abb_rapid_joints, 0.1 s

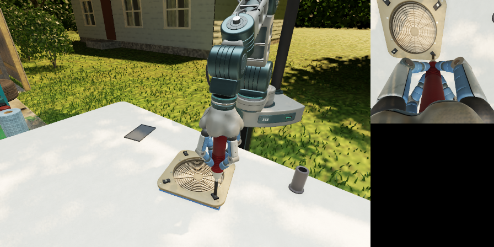R joints 41 -2 14 112 1 53 -56, 458 -333 178, 0 -1 -100, 96 28 0, 27, tips 0 -21 156, 23 0 156, 0 25 156, -22 0 157. Torso joints 583. Base. Camera 879 -498 523, -87 15 -47, 17 98 0
MoveAbsJ [40.8,-1.9,14.0,112.2,0.6,53.2,-56.1], vmax, fine, tool0;
g_MoveTo 27.0;
Set_thumb [0.0,-20.7,156.2];
Set_index [23.4,0.0,156.1];
Set_middle [0.0,25.3,156.0];
Set_ring [-22.4,0.0,157.0];
Set_torso [582.8];
Set_base [0.0,0.0,0.0];

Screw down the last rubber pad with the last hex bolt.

MoveAbsJ [40.8,-1.9,13.8,112.2,0.6,53.4,-56.1], vmax, fine, tool0;
g_MoveTo 12.2;
Set_thumb [1.0,1.4,143.5];
Set_index [-14.6,-4.0,131.1];
Set_middle [3.0,-9.9,133.8];
Set_ring [17.6,-4.0,128.0];
Set_base [0.0,-0.2,0.0];
